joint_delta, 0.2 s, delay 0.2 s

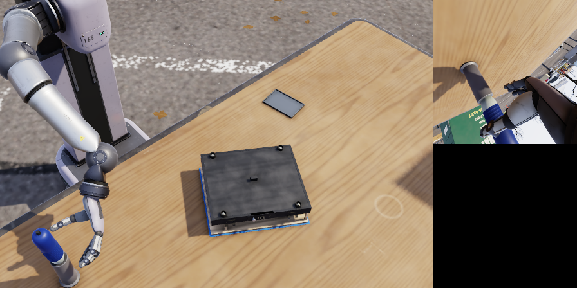R joints 113 28 29 62 -112 -55 3, 653 -402 896, -4 -95 -32, 88 11 -45, 81, tips 13 -10 103, 18 86 105, 3 89 105, -11 90 102. Torso joints 676. Base. Camera 1202 -473 1788, -48 43 -77, 66 75 1

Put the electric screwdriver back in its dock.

R559463523531546432475500t500500500i500503499m500500500r500500500 B500500500
